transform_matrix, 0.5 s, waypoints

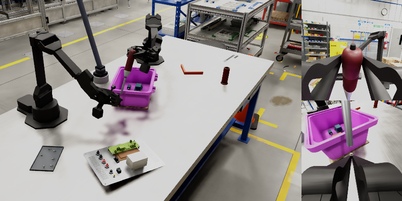R 348 -241 103, -1 82 -57, 100 -3 -6, 2. L 357 -142 312, -9 -98 16, -100 9 0, 35. Camera 1162 -1195 852, -47 72 -52, 83 56 3
right matrix: 0.061 0.998 -0.009 0.348 0.566 -0.028 0.824 -0.241 0.822 -0.055 -0.566 0.103; gripper: 0.002
left matrix: 0.018 -0.996 -0.090 0.357 0.160 0.092 -0.983 -0.142 0.987 0.003 0.161 0.312; gripper: 0.035

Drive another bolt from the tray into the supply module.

right matrix: 0.066 0.998 -0.008 0.348 0.565 -0.031 0.825 -0.236 0.822 -0.059 -0.566 0.112; gripper: 0.000
left matrix: 0.017 -0.996 -0.088 0.357 0.160 0.089 -0.983 -0.142 0.987 0.003 0.161 0.312; gripper: 0.025
